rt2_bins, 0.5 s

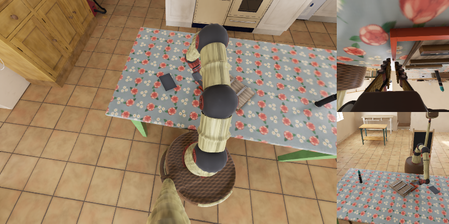R 435 -276 810, -74 -32 -60, 40 -92 0, 12. Base. Camera 35 170 1623, 38 -13 -92, -31 -95 0

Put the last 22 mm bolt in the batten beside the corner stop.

0 130 129 122 103 182 125 232 128 128 128
